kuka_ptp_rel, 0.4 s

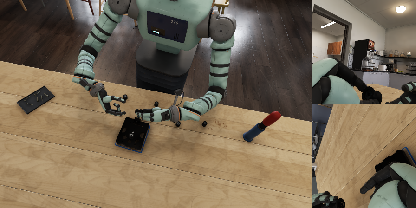R joints 37 33 -16 105 103 -67 119, 522 -43 948, -9 98 18, 59 20 -78, 21, tips 13 16 105, 12 63 106, 6 37 62. L joints 31 21 -11 107 91 -49 21, 526 30 957, 1 -93 -37, -84 19 -51, 4, tips 14 -27 104, 13 -49 105, 6 -38 53. Torso joints 192. Base. Camera 846 158 1554, -53 -12 -84, -32 94 7

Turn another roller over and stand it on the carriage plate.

R: PTP_REL {A1 3.90, A2 1.47, A3 -0.41, A4 -7.00, A5 13.68, A6 -11.93, A7 -14.53}
L: PTP_REL {A1 3.84, A2 4.53, A3 -4.71, A4 1.79, A5 -10.59, A6 -7.36, A7 13.88}
L: GRIP(0.0)
